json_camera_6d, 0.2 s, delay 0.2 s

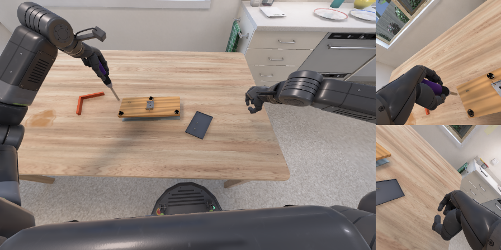R 259 -73 540, -1 54 84, -6 -84 54, 2, tips 18 34 107, 18 60 108, 7 43 74, -10 40 66, -21 39 60. L -351 -211 529, -2 60 80, 19 79 -58, 22, tips 15 -28 123, 23 -64 125, 5 -66 124, -10 -43 56, -22 -42 50. Base. Head -3 53. Camera 559, 1 -53 -85
{"right": {"position": [0.259, -0.073, 0.540], "rotation": [-0.998, 0.048, -0.041, -0.063, -0.842, 0.535], "gripper": 0.002, "thumb": [0.018, 0.034, 0.107], "index": [0.018, 0.060, 0.108], "middle": [0.007, 0.043, 0.074], "ring": [-0.010, 0.040, 0.066], "little": [-0.021, 0.039, 0.060]}, "left": {"position": [-0.351, -0.211, 0.529], "rotation": [0.982, -0.135, 0.130, 0.186, 0.792, -0.581], "gripper": 0.022, "thumb": [0.015, -0.028, 0.123], "index": [0.023, -0.064, 0.125], "middle": [0.005, -0.066, 0.124], "ring": [-0.010, -0.043, 0.056], "little": [-0.022, -0.042, 0.050]}, "base": [0.000, 0.000, 0.000], "head": [-0.059, 0.922]}

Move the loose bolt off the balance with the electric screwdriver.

{"right": {"position": [0.259, -0.073, 0.540], "rotation": [-0.998, 0.047, -0.043, -0.062, -0.842, 0.536], "gripper": 0.003, "thumb": [0.018, 0.034, 0.106], "index": [0.018, 0.061, 0.108], "middle": [0.007, 0.043, 0.073], "ring": [-0.010, 0.040, 0.066], "little": [-0.021, 0.039, 0.060]}, "left": {"position": [-0.328, -0.225, 0.529], "rotation": [0.982, -0.133, 0.131, 0.185, 0.792, -0.582], "gripper": 0.007, "thumb": [0.016, -0.049, 0.117], "index": [0.021, -0.053, 0.121], "middle": [0.005, -0.056, 0.120], "ring": [-0.010, -0.043, 0.056], "little": [-0.022, -0.042, 0.050]}, "base": [0.000, 0.000, 0.000], "head": [-0.059, 0.922]}
